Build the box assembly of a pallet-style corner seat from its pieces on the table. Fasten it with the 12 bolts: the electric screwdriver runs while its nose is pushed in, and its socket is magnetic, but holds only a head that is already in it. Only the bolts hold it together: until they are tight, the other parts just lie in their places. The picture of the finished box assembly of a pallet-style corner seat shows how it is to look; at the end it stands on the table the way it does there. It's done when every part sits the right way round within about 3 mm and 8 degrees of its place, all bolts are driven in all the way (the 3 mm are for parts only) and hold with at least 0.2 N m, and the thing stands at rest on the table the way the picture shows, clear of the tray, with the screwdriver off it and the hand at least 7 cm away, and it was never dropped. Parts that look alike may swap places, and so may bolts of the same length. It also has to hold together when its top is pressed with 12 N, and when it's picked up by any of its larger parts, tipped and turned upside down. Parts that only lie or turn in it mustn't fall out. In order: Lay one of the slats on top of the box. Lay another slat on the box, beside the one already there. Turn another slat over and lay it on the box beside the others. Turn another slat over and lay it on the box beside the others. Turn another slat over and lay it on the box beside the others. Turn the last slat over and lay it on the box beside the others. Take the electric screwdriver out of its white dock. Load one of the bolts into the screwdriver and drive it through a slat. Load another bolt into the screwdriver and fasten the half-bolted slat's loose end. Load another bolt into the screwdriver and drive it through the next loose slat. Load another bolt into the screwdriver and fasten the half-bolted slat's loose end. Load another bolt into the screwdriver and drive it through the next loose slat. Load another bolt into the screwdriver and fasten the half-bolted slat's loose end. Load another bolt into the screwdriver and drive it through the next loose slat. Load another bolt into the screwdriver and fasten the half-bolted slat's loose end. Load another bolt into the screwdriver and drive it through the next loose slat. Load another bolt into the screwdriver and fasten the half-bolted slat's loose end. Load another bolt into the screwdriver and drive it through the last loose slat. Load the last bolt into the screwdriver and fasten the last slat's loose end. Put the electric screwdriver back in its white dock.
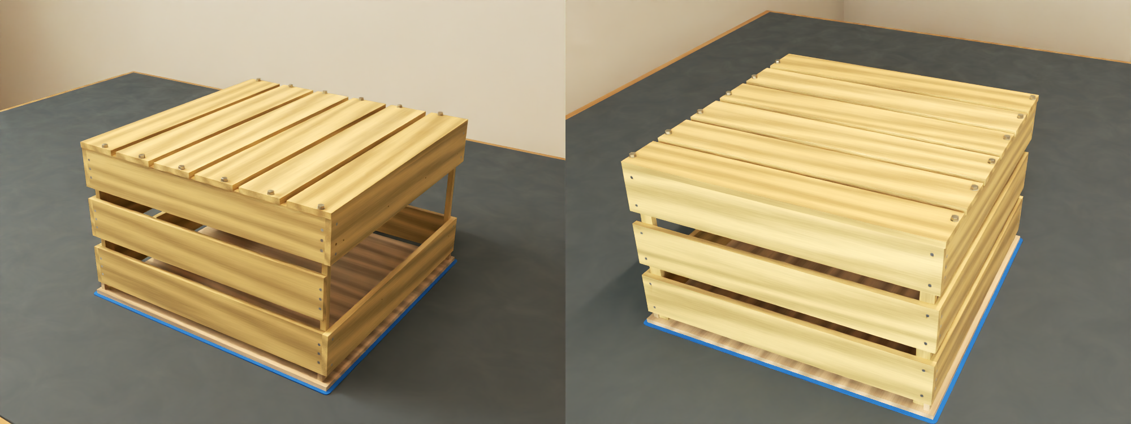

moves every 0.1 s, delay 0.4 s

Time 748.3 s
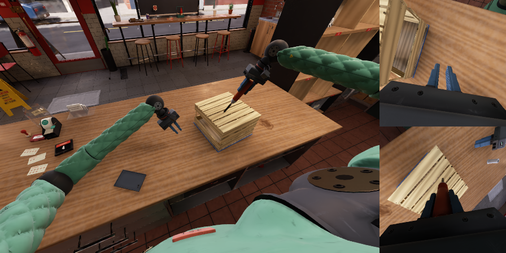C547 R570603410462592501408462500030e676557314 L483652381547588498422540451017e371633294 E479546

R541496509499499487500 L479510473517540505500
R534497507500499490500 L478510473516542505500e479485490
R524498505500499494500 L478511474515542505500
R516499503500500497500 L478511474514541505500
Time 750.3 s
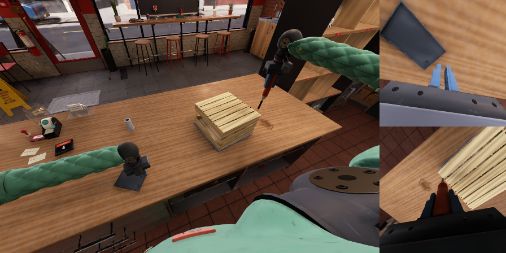C547 R608602421500600499400500497031e676556314 L437680326506600499594495534011e328603264 E479546

L494506492500506500500
L497503496
L499501498
hold
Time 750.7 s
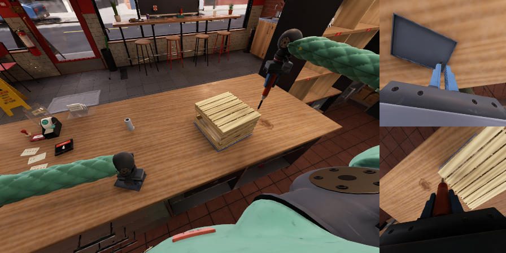C547 R608601421500600499400500497031e676556315 L430686319500600499600500495011e324598260 E479546

hold
hold
R499497498
hold
hold
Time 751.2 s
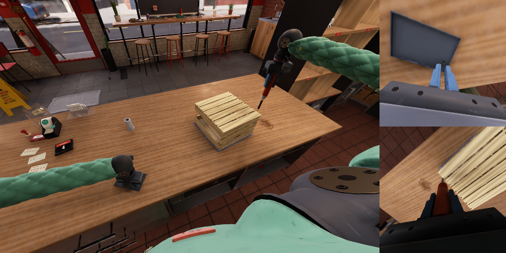C547 R608601421500600499400500497031e676556315 L429687317500600499600500492011e323598258 E479546

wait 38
R500498498
R500500497
R500501496
R500501496
R499500496
R499501497
R500501498
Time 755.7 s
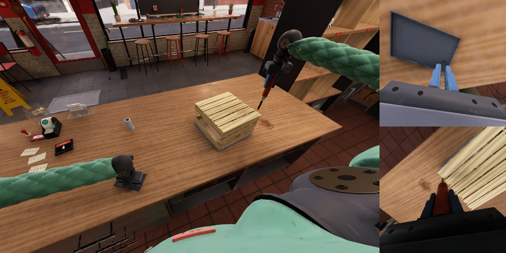C547 R608602421500600499400500497031e677556314 L429687317500600499600500492011e324598258 E479546

R500501498
hold
R499499497
hold
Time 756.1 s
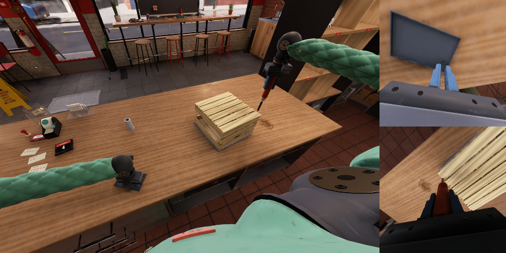C547 R608604420500600499400500497031e677555314 L429687317500600499600500492011e323598258 E479546

R501498498
R501498499
R500498500
R499498500
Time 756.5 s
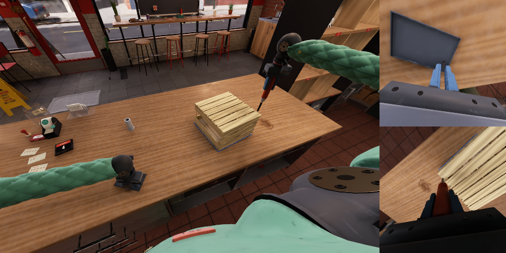C547 R608605420500600499400500497031e677555313 L429687317500600499600500492011e323598258 E479546

R498498499
R498498498
hold
R499498497
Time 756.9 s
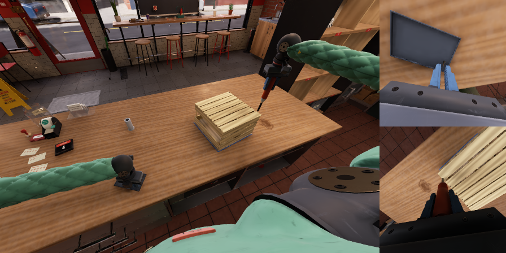C547 R608605420500600499400500497031e677555313 L429687317500600499600500492011e323598258 E479546

R500498496
R501498497
hold
R500498499
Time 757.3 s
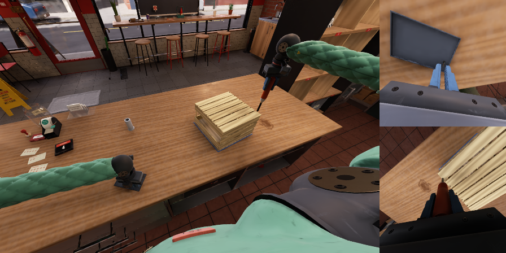C547 R608605420500600499400500497031e677556314 L429687317500600499600500492011e323598258 E479546

R499498500
R498499500
hold
R499498499
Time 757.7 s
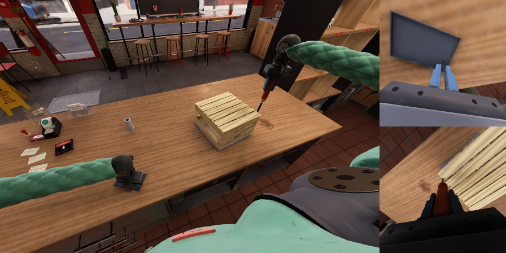C547 R608606420500600499400500497031e677555313 L429687317500600499600500492011e323598258 E479546

hold
hold
R500498498
hold
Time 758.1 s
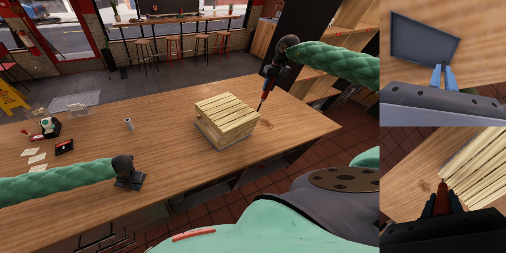C547 R608606420500600499400500497031e677556314 L429687317500600499600500492011e324598258 E479546

hold
hold
hold
hold
hold
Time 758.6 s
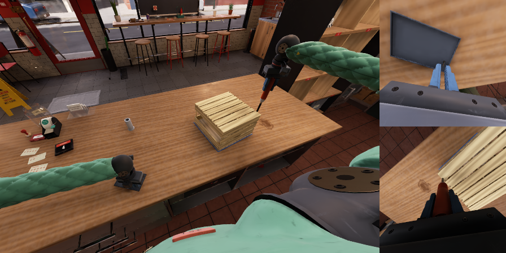C547 R608606420500600499400500497031e677556314 L429687317500600499600500492011e324598258 E479546

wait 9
R500497498
hold
hold
R499498498
hold
hold
hold
hold
hold
hold
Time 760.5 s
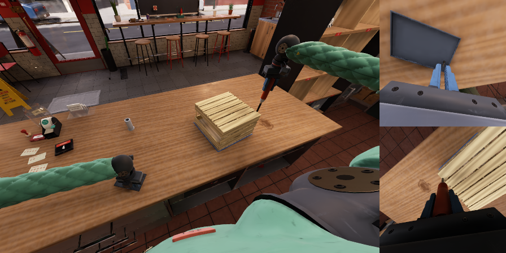C547 R608606420500600499400500497031e677556314 L429687317500600499600500492011e324598258 E479546

R500497498
hold
R500498498
hold
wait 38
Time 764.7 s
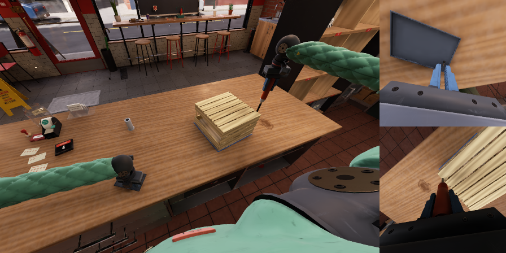C547 R608606420500600499400500497031e677556314 L429687317500600499600500492011e324598258 E479546

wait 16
R500499498 L500501499
R499500498 L500502500
R499501499 L500504501500499500500
R500502499 L500504502
L501504502
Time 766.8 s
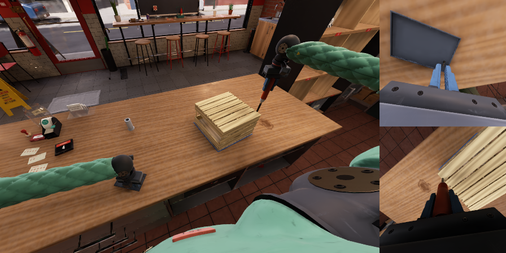C547 R608606420500600499400500497031e677556314 L429687317500600499600500492011e324598258 E479546

R500501498 L501504501
L500504499501499500500
L500502499
L500501499500500500500
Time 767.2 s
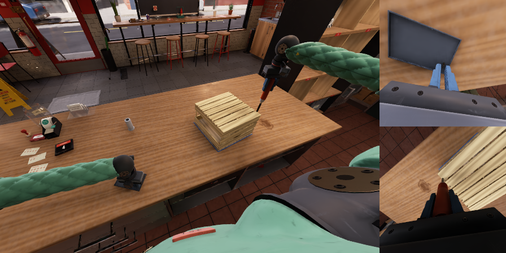C547 R608607421500600499400500497031e677556314 L430689318500600499600500493011e324599259 E479546

hold
L499499499
L499499499500500500497
hold
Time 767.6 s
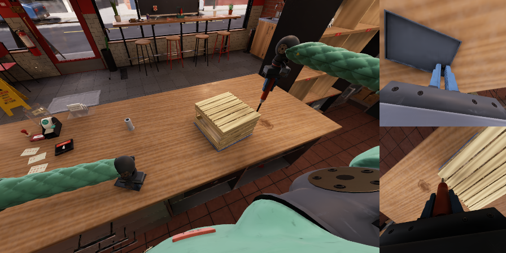C547 R608607420500600499400500497031e677556314 L430691319500600499600500494011e325600260 E479546

hold
hold
hold
R500501498
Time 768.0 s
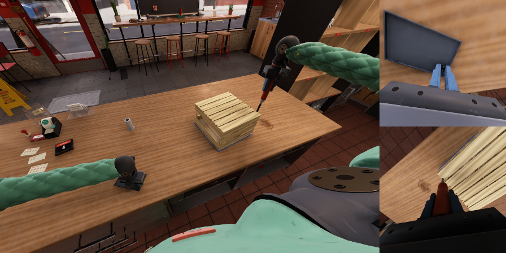C547 R608607421500600499400500497031e677556314 L430691319500600499600500493011e325600260 E479546

hold
L499499500
hold
L497499501
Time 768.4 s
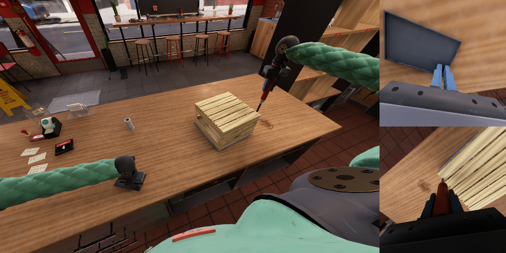C547 R608607421500600499400500497031e677556314 L430691319500600499600500493007e325600260 E479546

R499501499 L496499502
L496499503
L496499503
R500501498 L497499502
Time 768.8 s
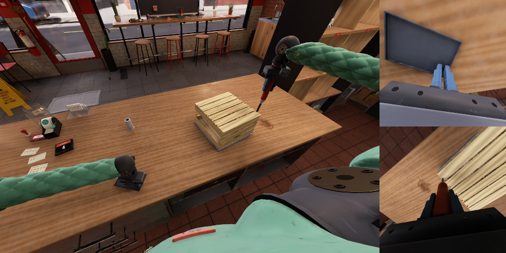C547 R608607420499600499400499497031e677556314 L430691319500600499600500493007e325600260 E479546

L498499501
hold
L499499499501500500504
hold
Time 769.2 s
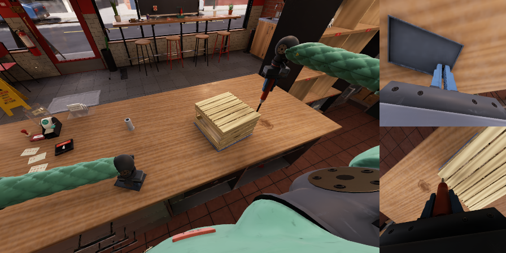C547 R608607421500600499400500497031e677556314 L428691321500600499600500493007e325600260 E479546

L500499499500500500500
hold
hold
hold
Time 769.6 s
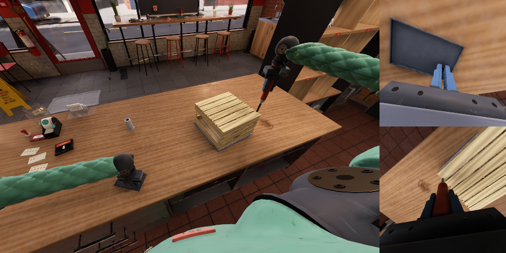C547 R608607421500600499400500497031e677556314 L428691321500600499600500493007e325599259 E479546

hold
L499497499
L499495499
L500495497
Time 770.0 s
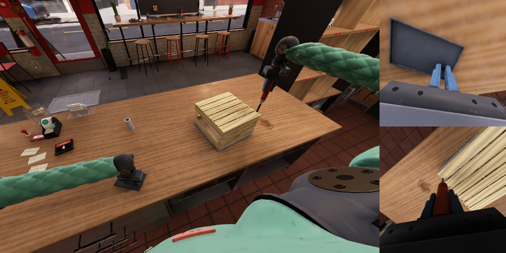C547 R608607421500600499400500497031e677556314 L428691321500600499600500493011e325599260 E479546

L500495496
R500501498 L500494496
L500494496
L500495496
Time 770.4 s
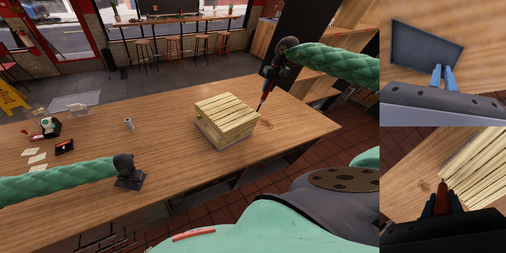C547 R608607420500600499400500497031e677556314 L428691321500600499600500493011e324599259 E479546

L500497497
R499501499
hold
hold
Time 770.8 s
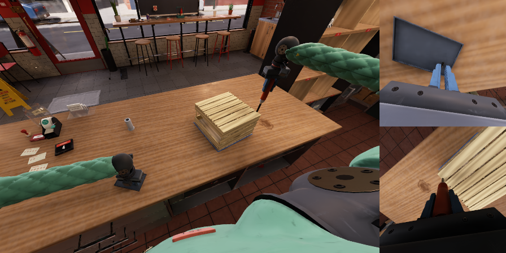C547 R608608420499600499400499497031e677556314 L428688320500600499600500493011e324598259 E479546

hold
hold
hold
R500501498
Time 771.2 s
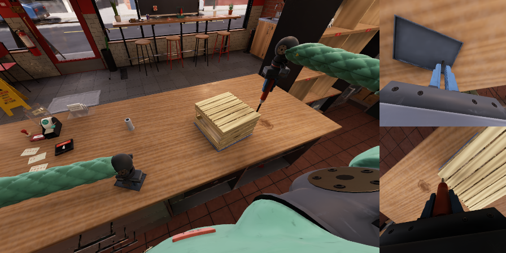C547 R608608421500600499400500497031e677556314 L428688320500600499600500493011e324598259 E479546

hold
hold
hold
hold
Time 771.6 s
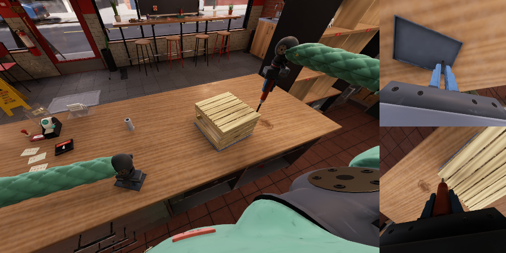C547 R608608421500600499400500497031e677556314 L428688320500600499600500493011e324598259 E479546

hold
hold
hold
hold
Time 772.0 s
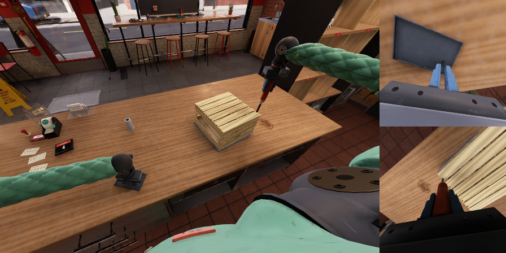C547 R608608421500600499400500497031e677556314 L428688320500600499600500493011e324598259 E479546

R500501498
hold
hold
hold
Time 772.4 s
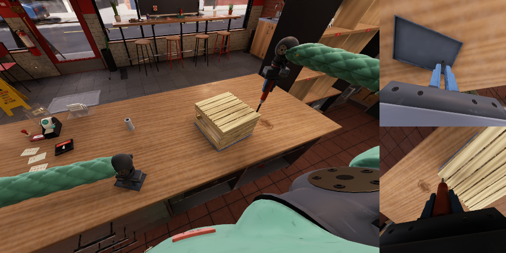C547 R608608421500600499400500497031e677556314 L428688320500600499600500493011e324598259 E479546

hold
R499501498
hold
hold
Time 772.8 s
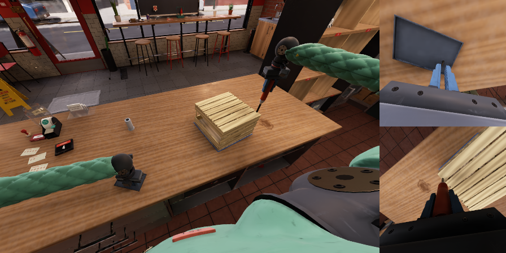C547 R608608421500600499400500496031e677556314 L428688320500600499600500493011e324598259 E479546

hold
hold
hold
hold
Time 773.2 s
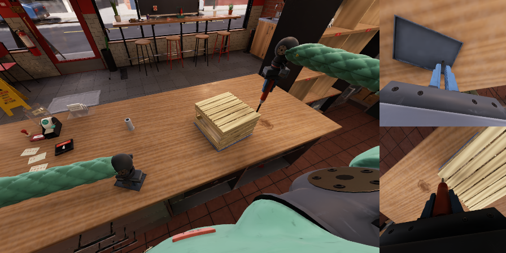C547 R608608421500600499400500497031e677556314 L428688320500600499600500493011e324598259 E479546

R500499498
R500497498
hold
R499498498
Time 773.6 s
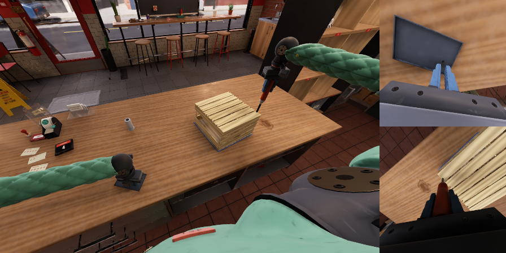C547 R608608421500600499400500497031e677556314 L428688320500600499600500493011e324598259 E479546

hold
hold
hold
hold
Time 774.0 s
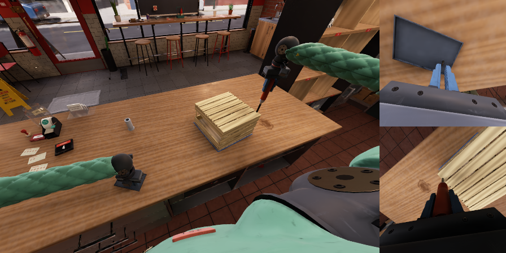C547 R608608420500600499400500497031e677556314 L428688319500600499600500493011e324598258 E479546

hold
hold
hold
hold
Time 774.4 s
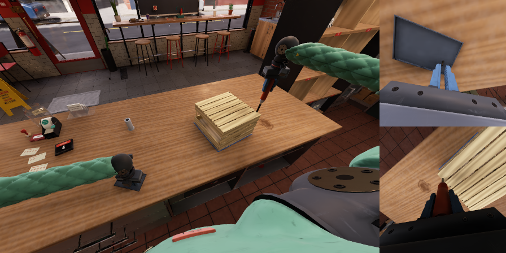C547 R608608420500600499400500497031e677556314 L428688319500600499600500493011e324598258 E479546

hold
hold
hold
hold
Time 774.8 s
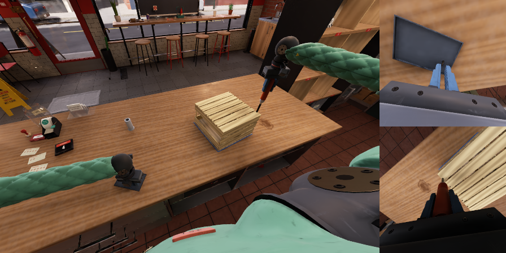C547 R608608420500600499400500497031e677556314 L428688319500600499600500493011e324598258 E479546

hold
hold
hold
hold
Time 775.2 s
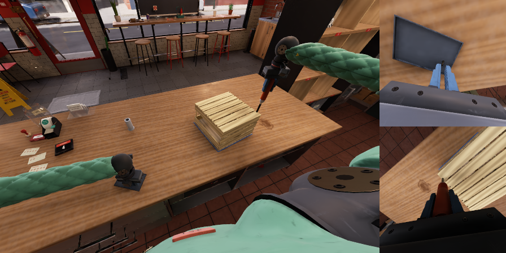C547 R608608420500600499400500497031e677556314 L428688319500600499600500493011e324598258 E479546

hold
hold
hold
hold
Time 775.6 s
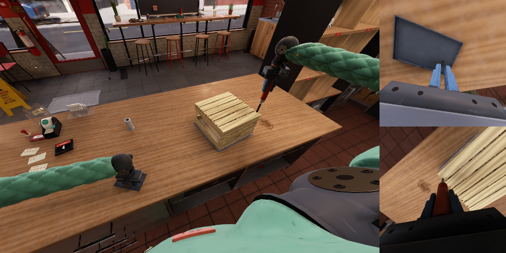C547 R608608420500600499400500497031e677556314 L428688319500600499600500493011e324598258 E479546

hold
hold
hold
hold
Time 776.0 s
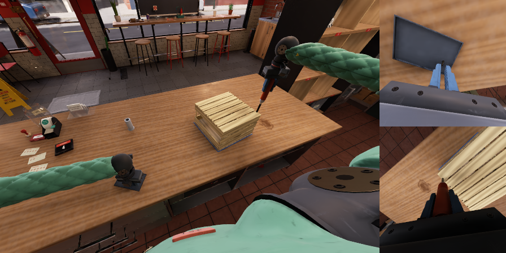C547 R608608420500600499400500497031e677556314 L428688319500600499600500493011e324598258 E479546

hold
hold
hold
hold
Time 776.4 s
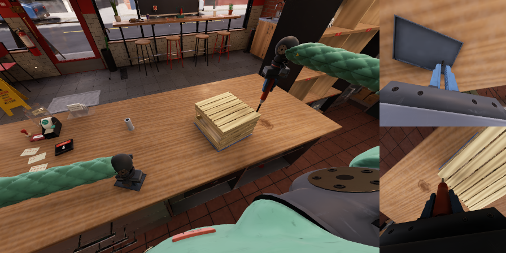C547 R608608420500600499400500497031e677556314 L428688319500600499600500493011e324598258 E479546

hold
hold
hold
hold
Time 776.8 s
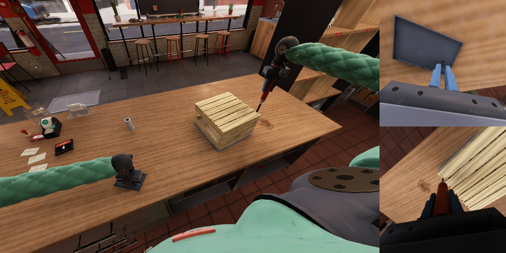C547 R608608420500600499400500497031e677556314 L428688319500600499600500493011e324598258 E479546

hold
hold
hold
hold
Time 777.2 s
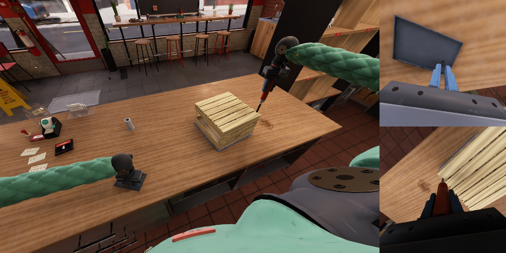C547 R608608420500600499400500497031e677556314 L428688319500600499600500493011e324598258 E479546

hold
hold
hold
hold
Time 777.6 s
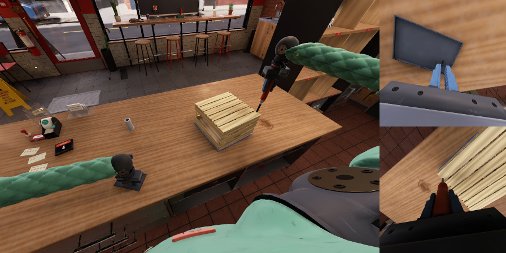C547 R608608420500600499400500497031e677556314 L428688319500600499600500493011e324598258 E479546

hold
hold
hold
hold
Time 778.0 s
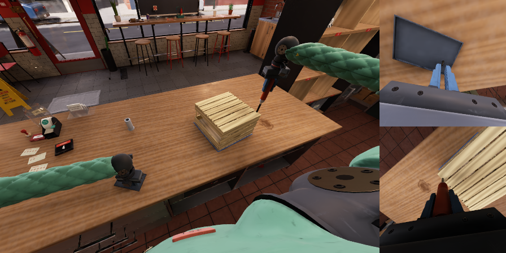C547 R608608420500600499400500497031e677556314 L428688319500600499600500493011e324598258 E479546

hold
hold
hold
hold
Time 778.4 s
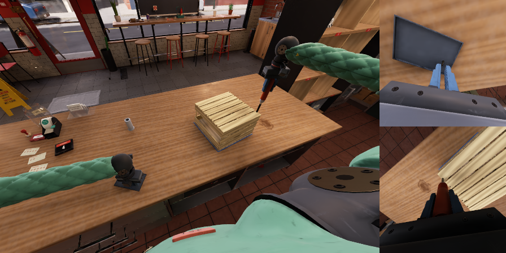C547 R608608420500600499400500497031e677556314 L428688319500600499600500493011e324598258 E479546

hold
hold
hold
hold
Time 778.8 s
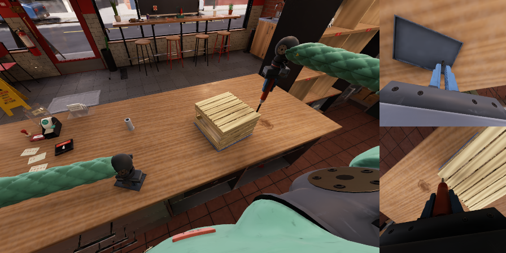C547 R608608420500600499400500497031e677556314 L428688319500600499600500493011e323598258 E479546

hold
hold
hold
hold
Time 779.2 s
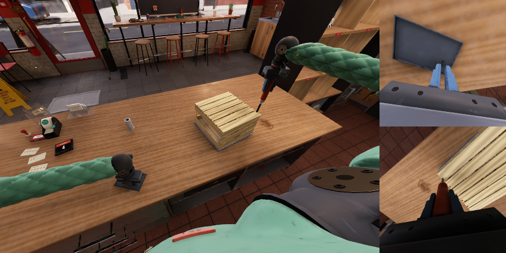C547 R608608420500600499400500497031e677556314 L428688319500600499600500493011e324598258 E479546

hold
hold
hold
hold
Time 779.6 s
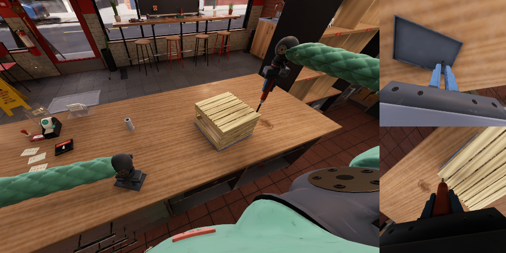C547 R608608420500600499400500497031e677556314 L428688319500600499600500493011e324598258 E479546

hold
hold
hold
hold
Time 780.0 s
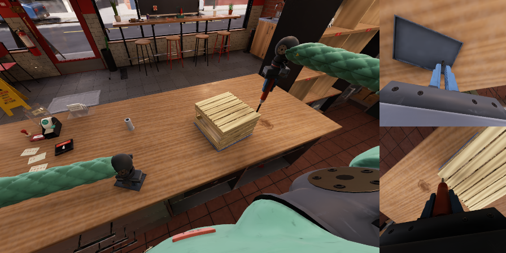C547 R608608420500600499400500497031e677556314 L428688319500600499600500493011e324598258 E479546

hold
hold
hold
hold
